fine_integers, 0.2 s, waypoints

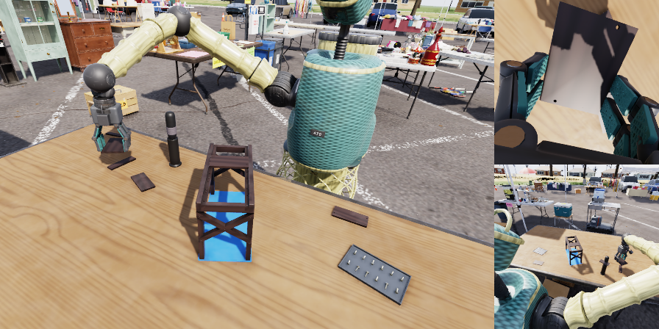R 697 -608 106, 1 -2 -100, -56 83 -2, 73. Base. Camera 1244 162 564, -77 -36 -53, -45 89 5
69702,-60800,10593,-9137,30051,-390,7328,0,0,0

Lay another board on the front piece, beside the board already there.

69844,-55808,13177,-5582,30855,-390,6364,-2,2,0
